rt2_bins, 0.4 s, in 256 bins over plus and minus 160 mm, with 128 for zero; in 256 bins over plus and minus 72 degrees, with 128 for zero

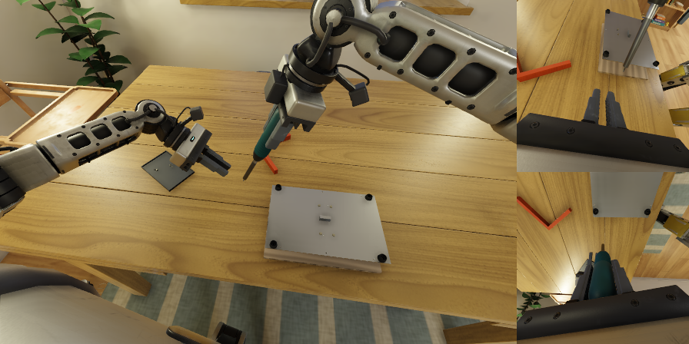R 423 98 269, -2 36 -93, -92 -38 -13, 31. L 444 223 104, 4 -78 -63, -100 -8 3, 12. Base. Head 18 50. Camera 114 24 539, 61 20 -77, 31 -95 0

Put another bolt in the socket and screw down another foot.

0 65 101 131 105 123 162 207 131 168 122 150 159 165 221 128 128 128 128 128
